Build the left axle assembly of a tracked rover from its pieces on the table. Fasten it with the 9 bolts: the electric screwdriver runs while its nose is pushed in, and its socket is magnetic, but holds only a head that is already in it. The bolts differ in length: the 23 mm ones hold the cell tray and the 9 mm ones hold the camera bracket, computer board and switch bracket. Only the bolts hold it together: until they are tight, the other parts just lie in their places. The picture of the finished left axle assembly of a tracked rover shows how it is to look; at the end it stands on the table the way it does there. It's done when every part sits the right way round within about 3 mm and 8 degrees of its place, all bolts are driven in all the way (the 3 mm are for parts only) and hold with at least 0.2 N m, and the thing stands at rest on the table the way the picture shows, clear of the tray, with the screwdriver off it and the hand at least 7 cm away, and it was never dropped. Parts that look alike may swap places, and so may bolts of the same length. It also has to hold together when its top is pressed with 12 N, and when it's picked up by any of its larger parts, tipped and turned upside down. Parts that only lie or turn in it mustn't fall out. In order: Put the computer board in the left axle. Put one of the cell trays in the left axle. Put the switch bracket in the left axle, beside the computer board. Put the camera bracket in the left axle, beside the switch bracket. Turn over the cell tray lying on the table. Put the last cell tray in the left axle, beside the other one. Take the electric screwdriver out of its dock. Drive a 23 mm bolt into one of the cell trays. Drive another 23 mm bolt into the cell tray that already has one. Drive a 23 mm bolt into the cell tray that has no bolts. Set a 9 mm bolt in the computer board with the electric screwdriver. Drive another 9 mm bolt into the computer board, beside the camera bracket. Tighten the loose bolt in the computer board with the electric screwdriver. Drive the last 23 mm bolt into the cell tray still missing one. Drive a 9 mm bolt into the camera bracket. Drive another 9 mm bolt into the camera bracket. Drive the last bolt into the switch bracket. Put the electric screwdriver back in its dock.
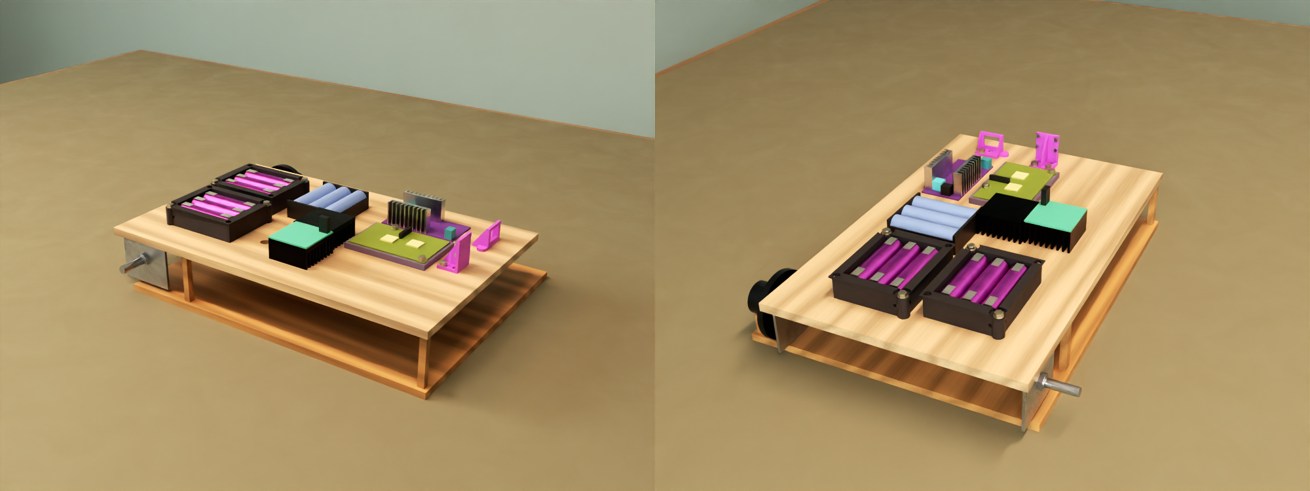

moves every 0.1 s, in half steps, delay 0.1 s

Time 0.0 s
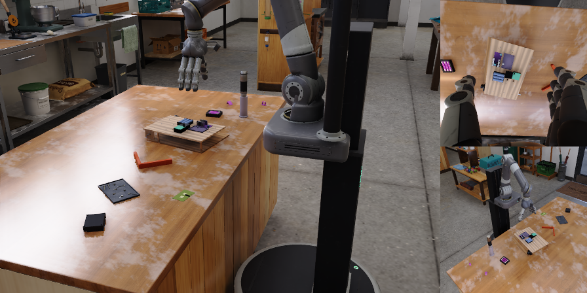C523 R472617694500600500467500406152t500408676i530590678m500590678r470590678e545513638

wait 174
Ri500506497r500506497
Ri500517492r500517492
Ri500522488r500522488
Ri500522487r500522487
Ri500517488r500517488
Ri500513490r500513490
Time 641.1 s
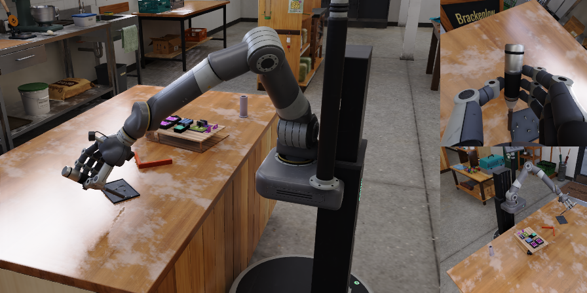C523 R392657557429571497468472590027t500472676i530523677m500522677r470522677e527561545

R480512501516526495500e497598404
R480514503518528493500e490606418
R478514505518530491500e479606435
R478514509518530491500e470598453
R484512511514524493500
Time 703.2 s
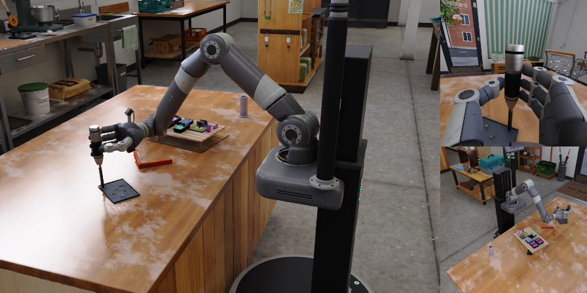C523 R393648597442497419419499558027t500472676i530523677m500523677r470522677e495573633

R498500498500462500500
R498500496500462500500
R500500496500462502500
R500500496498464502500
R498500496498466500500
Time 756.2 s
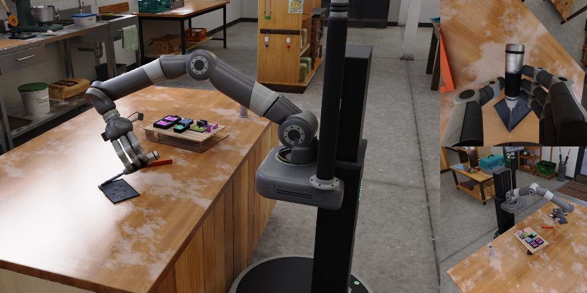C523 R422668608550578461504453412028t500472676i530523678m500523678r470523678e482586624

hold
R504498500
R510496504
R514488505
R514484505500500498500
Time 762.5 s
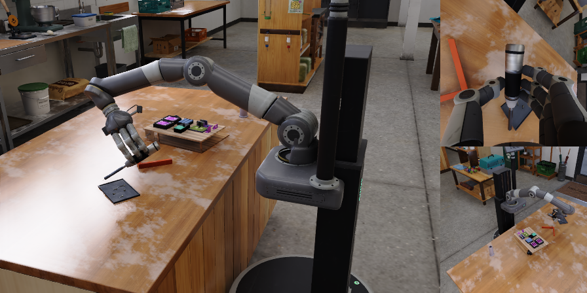C523 R423663615554573459499452412028t500472676i530523678m500523678r470523678e480591628

hold
hold
hold
hold
hold
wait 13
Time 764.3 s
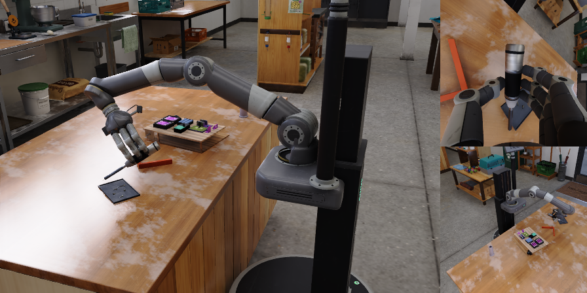C523 R423663615554573459499452412028t500472676i530523678m500523678r470523678e480591628

hold
hold
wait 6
R500496500
R500492500
R502480502
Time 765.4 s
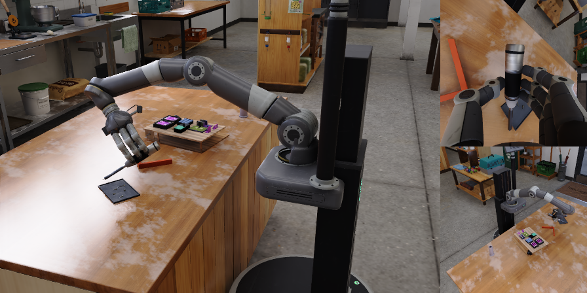C523 R423662615554573459499452412028t500472676i530523678m500523678r470523678e480591628

R504466502502502500500
R512454501504510498500
R524446503504518496500
R532442502504526494500
R536442500506534494500
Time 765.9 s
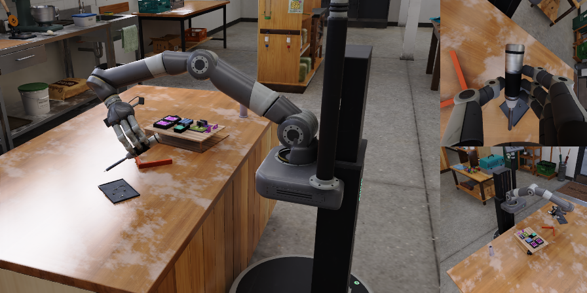C523 R425653615552573457491454412028t500472676i530523678m500523678r470523678e484584628

R534444500506536492500
R532446504506536492500
R528452507506536492500
R526456505504536490500
R520462507504534490500
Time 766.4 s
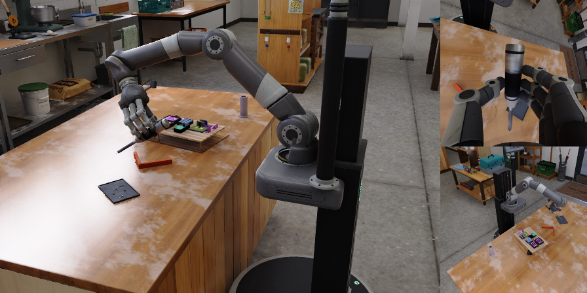C523 R434639615541573445459460418028t500472676i530523678m500523678r470523678e498567628

R516466509502534490500
R517472511502536490500e531472486
R515476513502536490500
R509480516500534490500
R507482520500534490500
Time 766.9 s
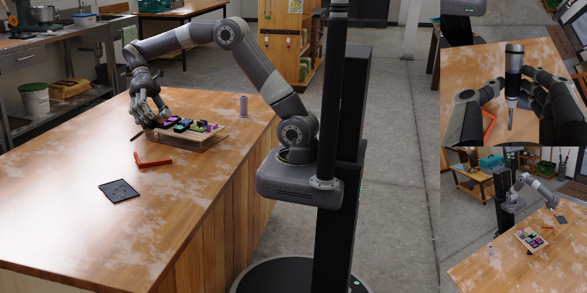C523 R438631617527571435430467436028t500472676i530523678m500523678r470523678e508559625

R503482526498536490500
R501482528496536490500
R500484534493534488500
R500486536491532488500
R500488540491534488500
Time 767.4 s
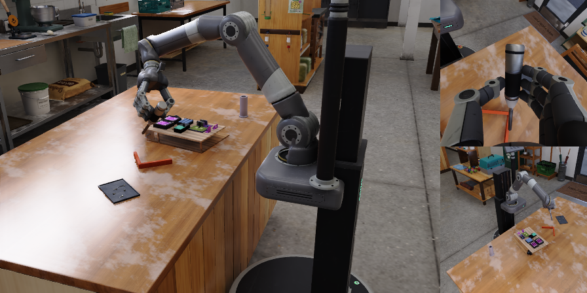C523 R438626625510567426410474464028t500472676i530523678m500523678r470523678e513556626

R500486544490534490500
R502484548488534491500
R502486552486534491500
R505488556484532493500
R507488560484532495500
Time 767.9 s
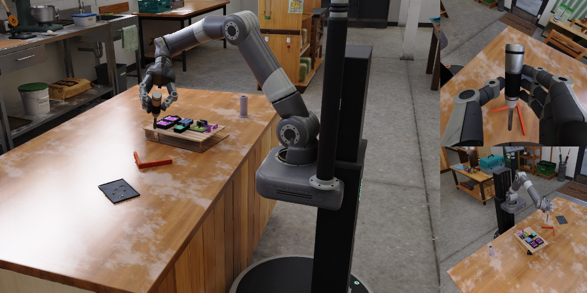C523 R438622637491558419402482498028t500472676i530523678m500523678r470523678e516556630

R507488562484532497500
R509486562482532497500
R517490571480532497500e507506526
R526494585480532499500
R534494590478530503500
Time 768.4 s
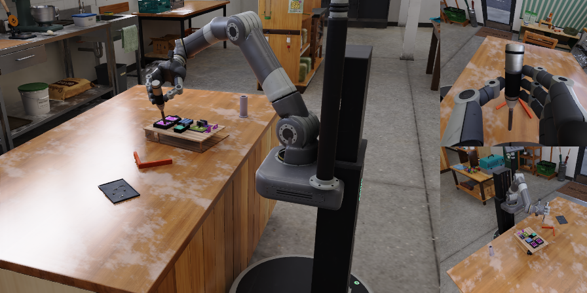C523 R440619655468545416405489530028t500472676i530523678m500523678r470523678e518557637

R543494594478528505500
R549498596478526505500
R553504594476524507500
R554510591478522509500
R558512589479520511500
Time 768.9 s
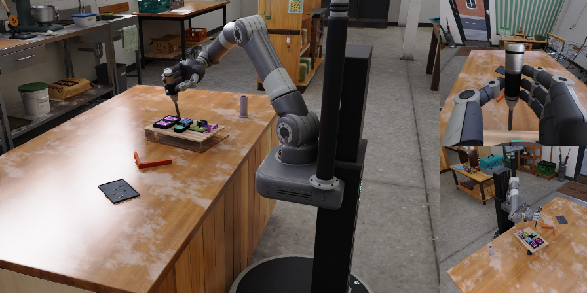C523 R451619681445525420417494555028t500472676i530523678m500523678r470523678e525563652

R558514587479520511500e555538567
R558518587481520511500e571542569
R558520577484518511500
R551522564486516511500e558538549
R532524541490510508500e548530538
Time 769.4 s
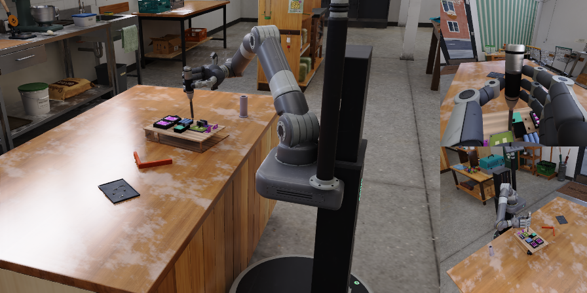C523 R467623706430505429429498570028t500472676i530523678m500523678r470523678e540573670

R519522521494506504500
R508516506
R504510500
hold
hold
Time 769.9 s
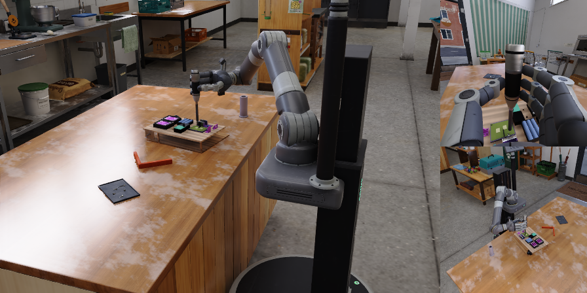C523 R472628712426499433433499574028t500472676i530523678m500523678r470523678e547579676

hold
hold
hold
hold
hold
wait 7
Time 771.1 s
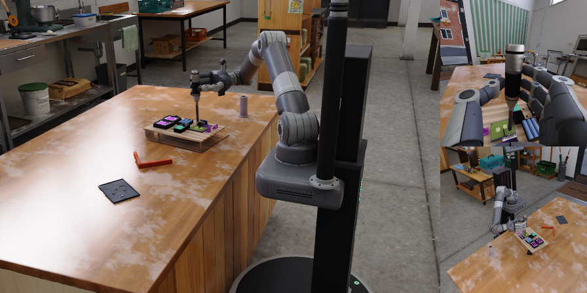C523 R472628712426499433433499574028t500472676i530523678m500523678r470523678e547579676

hold
hold
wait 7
Ri500485494
hold
hold
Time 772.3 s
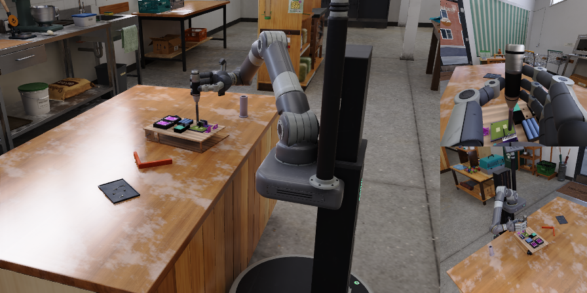C523 R472628712426499433433499574028t500472676i530523677m500523678r470523678e547579676

Ri500486495
hold
hold
hold
hold
hold
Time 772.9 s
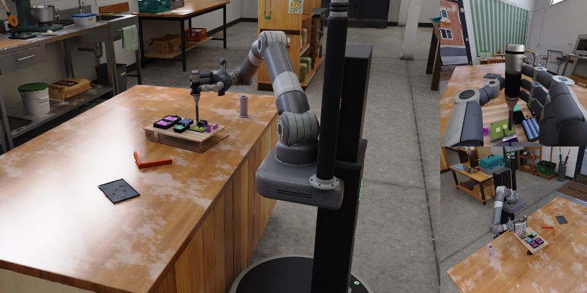C523 R472628712426499433433499574028t500472676i530523677m500523678r470523678e547579676

hold
Rr500484494
hold
R500504498
R502512496
R502516496
R502514498
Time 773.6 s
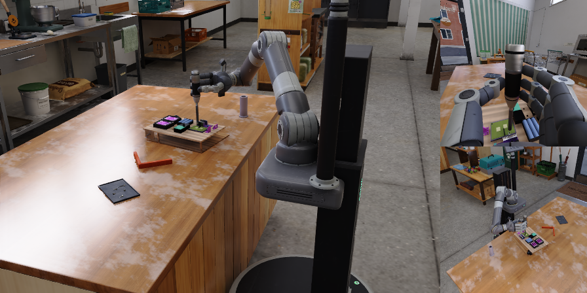C523 R472630712426499433433499574028t500472676i530523677m500523678r470523678e547579676

R502510498
R502508500
R500502500
hold
hold
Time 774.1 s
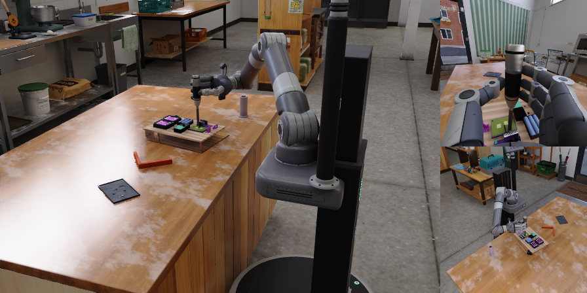C523 R473633711426499433433499574028t500472676i530523677m500523678r470523678e547580677

hold
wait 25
R498500500
hold
R500502500
hold
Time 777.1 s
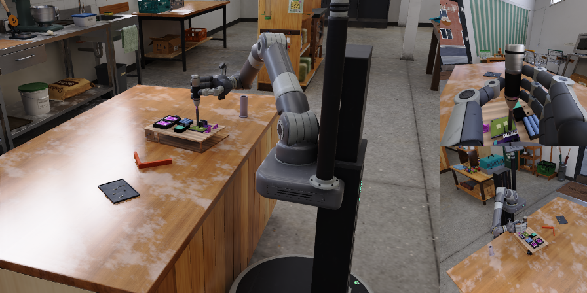C523 R472633711426499433433499574028t500472676i530523677m500523678r470523678e547580677

R500500500
hold
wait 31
R500498498
R502494496
hold
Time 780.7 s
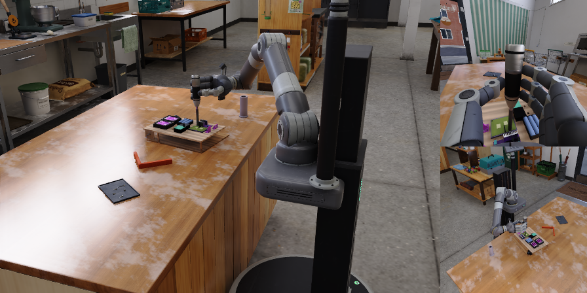C523 R472633711426499433433499574028t500472676i530523677m500523678r470523678e547580677

hold
hold
R500502500
R500502500
hold
hold
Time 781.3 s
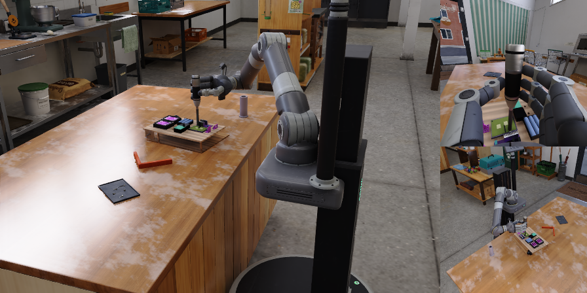C523 R472633711426499433433499574028t500472676i530523677m500523678r470523678e547580677

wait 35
R500496502
hold
R500496500i500487496
hold
R500502500
R500504500
hold
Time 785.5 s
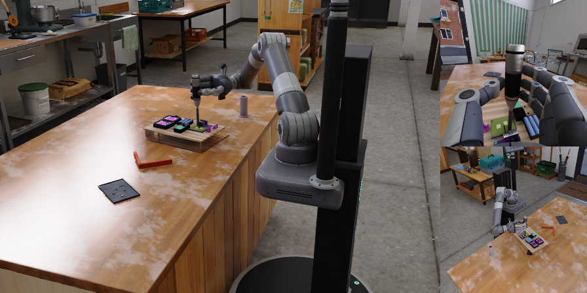C523 R472633711426499433433499574028t500472676i530524677m500523678r470523678e547580677

Ri500486495
hold
hold
hold
hold
hold
R500500500
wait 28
Rr500485495
hold
hold
hold
hold
R500496498
hold
R500494500
R500496500
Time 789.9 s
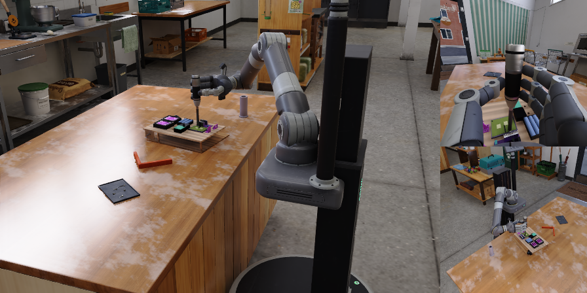C523 R472633711426499433433499574028t500472676i530524677m500523678r470523678e547580677

R500500500
R500504500
hold
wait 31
R498498500
R498494500
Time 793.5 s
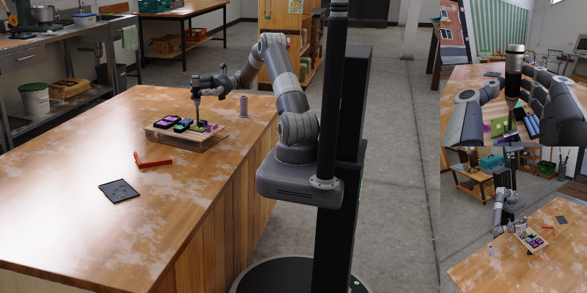C523 R472633711426499433433499574028t500472676i530524677m500523678r470523678e547580677

hold
hold
R500500500
R500502500
R500502498
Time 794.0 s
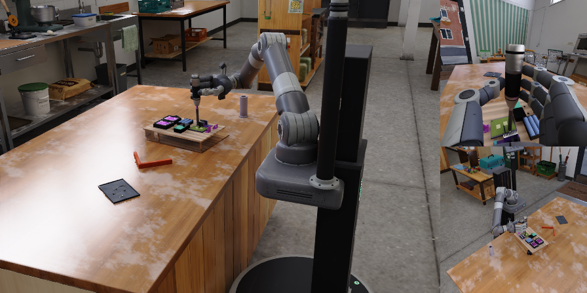C523 R472633711426499433433499574028t500472676i530524677m500523678r470523678e547580677

hold
hold
hold
hold
hold
R500500500
hold
hold
hold
hold
hold
Rt500527489
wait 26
R500502500
R502504500
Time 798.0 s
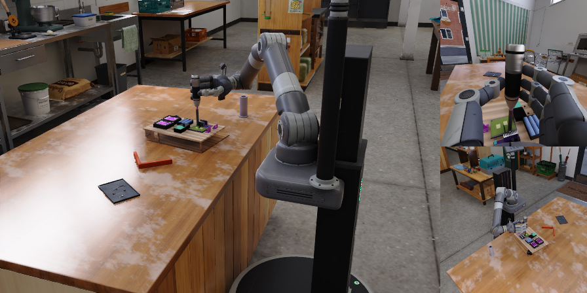C523 R472633711426499433433499574028t500472676i530524677m500523678r470523678e547580677

R502506500
R500508500
R500510500
hold
hold
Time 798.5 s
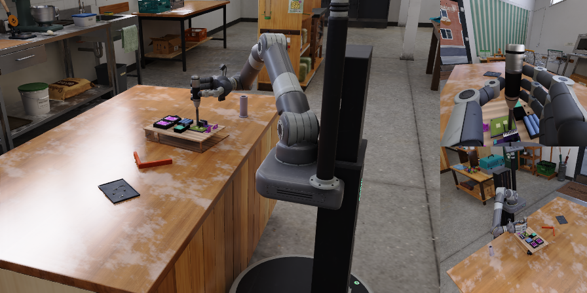C523 R472634711426498433433499574028t500472676i530524677m500523678r470523678e547581678

hold
hold
hold
hold
R500502498
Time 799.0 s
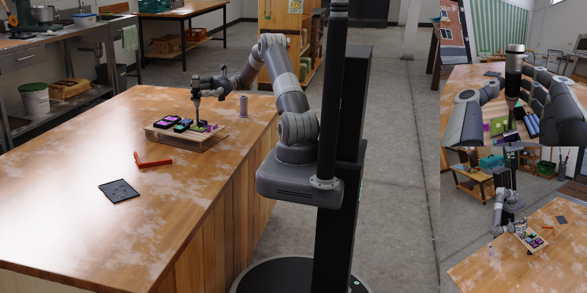C523 R472634711426498433433499574028t500472676i530524677m500523678r470523678e547581678

R500498498
R500498500
R500498500
hold
hold
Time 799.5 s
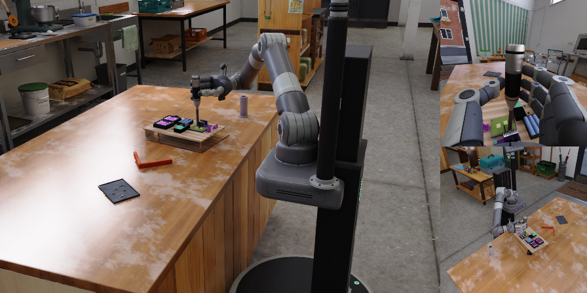C523 R472634711426499433433499574028t500472676i530523677m500523678r470523678e547581677

R500500500
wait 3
R500494500
R500488500
R500482500
R500478498
R498480498
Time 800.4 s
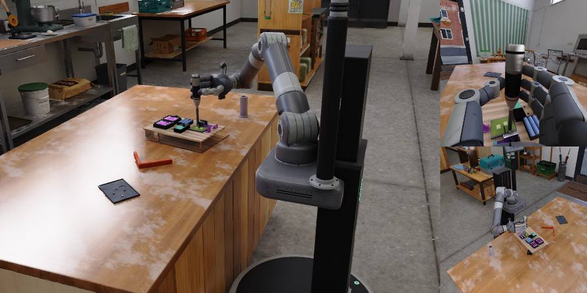C523 R472632711426499433433499574028t500472676i530524677m500523678r470523678e547580677

R498482500
R500488500
hold
hold
hold
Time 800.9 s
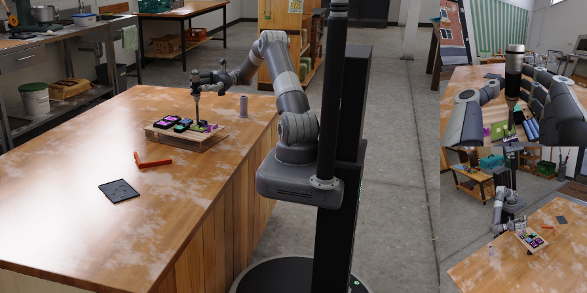C523 R472628711426499433433499574028t500472676i530524677m500523678r470523678e548578676

hold
hold
hold
hold
hold
hold
hold
hold
hold
Rr500484494
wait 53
R500494500
R498488498
R498476496
R491472488500494498500
R481476475502486496500
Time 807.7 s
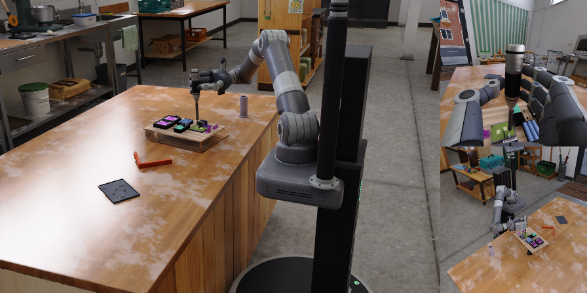C523 R472626711426499433433499574028t500472676i530524677m500523678r470523678e548577675

R470486457506480494500
R461496444508474492500
R455502434510468490500
R455508430510466490500
R456510428510466490500
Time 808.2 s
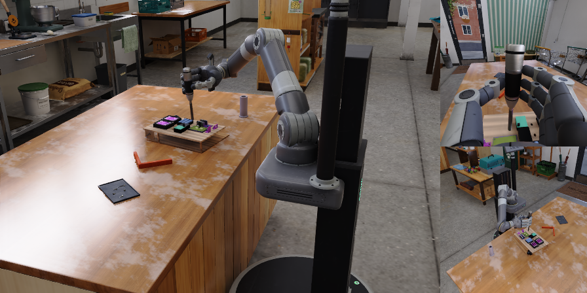C523 R463623698442508419419501558028t500472676i530524677m500523678r470523678e542576673

R458512428512466491500e453510490
R460514426512464493500
R464512424512466493500
R468510423512466493500
R468510421514466493500
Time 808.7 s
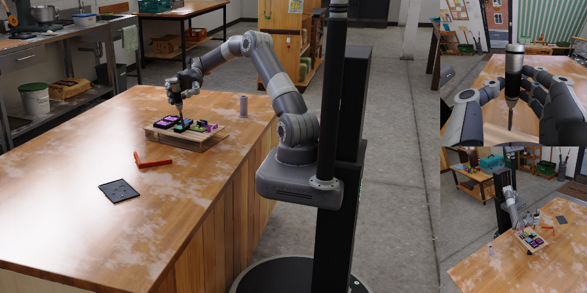C523 R453628677472521406404503529028t500472676i530524677m500523678r470523678e531578670

R468512421514466495500
R474512423514466497500
R476512423514466497500e453500472
R478512423514466497500
R480514421514466497500
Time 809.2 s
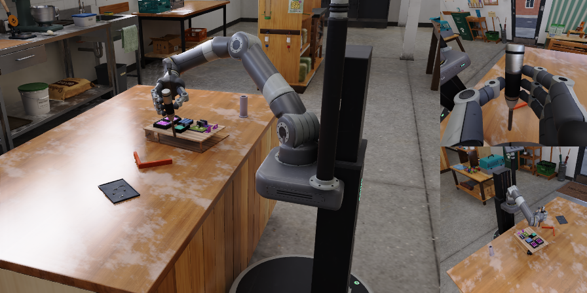C523 R446632655505534406400506497028t500472676i530524677m500523678r470523678e519579664

R484516425514466499500
R486516425514466501500
R488516426514466501500
R491514430514466503500t500526490
R491514432514466503500
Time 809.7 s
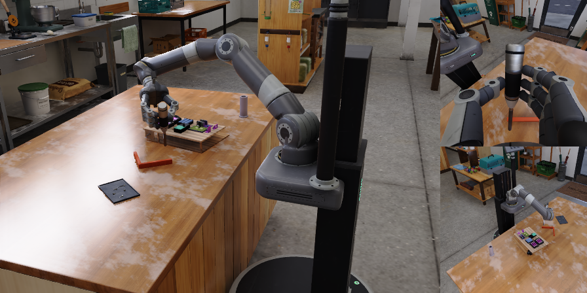C523 R442637634534546418406509466027t500472676i530524677m500523678r470523678e508579656

R493514432512466503500
R495516434512466505500
R497518436512466507500
R497518438512466507500
R497518442512466507500
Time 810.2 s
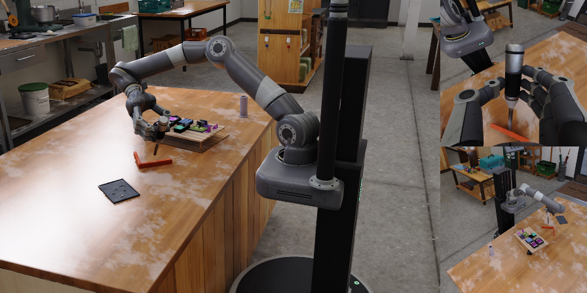C523 R441642616556557440422511438028t500472676i530524677m500523678r470523678e498579645

R499516446512466507500
R502516448510466510500
R502518450510466510500
R500520454510466510500
R500520458509466512500
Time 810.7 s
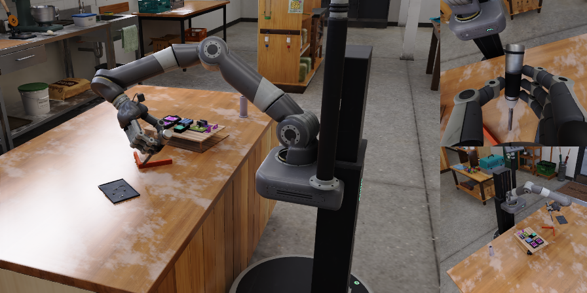C523 R441648602567567467445514417028t500472676i530524677m500523678r470523678e491578633

R502520460509466512500
R502520462507466512500
R498520464507466512500
R497520470507466514500
R495520472505466514500
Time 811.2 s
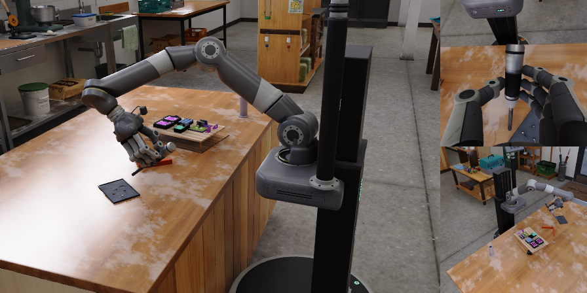C523 R442654591566575494473516405028t500472676i530524677m500523678r470523678e488576622

R493520472505466514500
R491522476505466512500
R491520480503468512500
R491516486500474510500
R494508490500484508500
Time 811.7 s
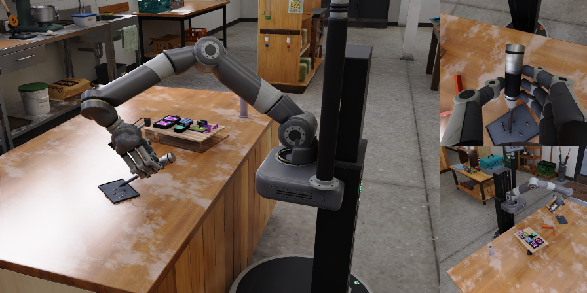C523 R440661585554582517503519402028t500472676i530524677m500523678r470523678e487575614

R496504494500492504500
hold
hold
hold
hold
hold
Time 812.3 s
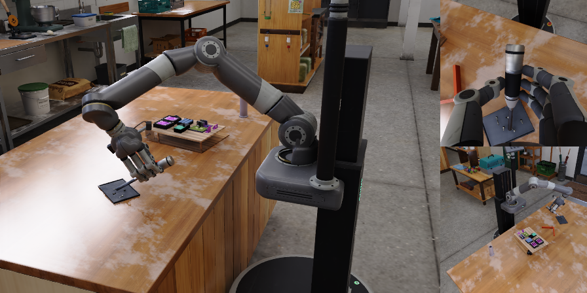C523 R439663584550584522510519402028t500472676i530524677m500523678r470523678e487574613

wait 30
R500498502
R500498510
R501500518
R501504522
R501506520
R501508512
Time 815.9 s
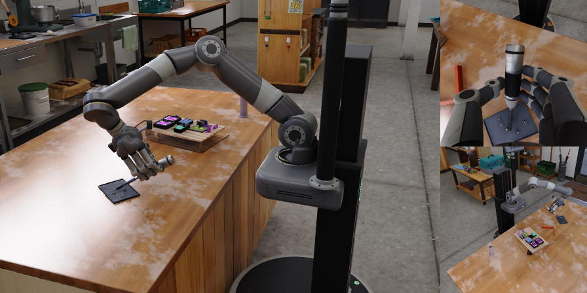C523 R439663587550584522510519402028t500472676i530524677m500523678r470523678e488574614

R498508506500500502500
R496504502
R494500500
R492498500
R492498500
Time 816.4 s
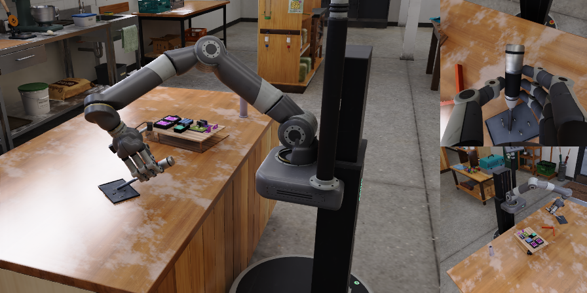C523 R438665589549584522510519402028t500472676i530524677m500523678r470523678e488575615

R490498500
R486500501
R480500501
R476498499
R476498499
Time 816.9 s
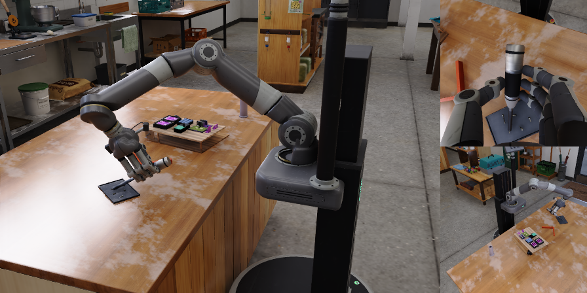C523 R434666589549584522510519402028t500472676i530524677m500523678r470523678e486577614

R478500501
R482498501
R486498501
R490500500
R492498498500504500500
